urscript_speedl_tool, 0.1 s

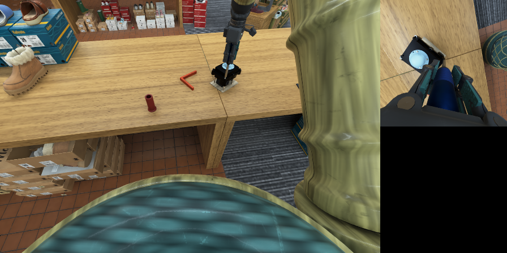R 197 430 740, -1 100 2, -46 1 -89, 31. Base. Camera 656, 0 81 59, 100 0 0

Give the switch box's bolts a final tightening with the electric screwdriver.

speedl(in_tool([0.001, -0.004, 0.003, 0.00, 0.00, 0.00]), a=5)
rq_move(255)
set_base([0.000, 0.000, 0.00])
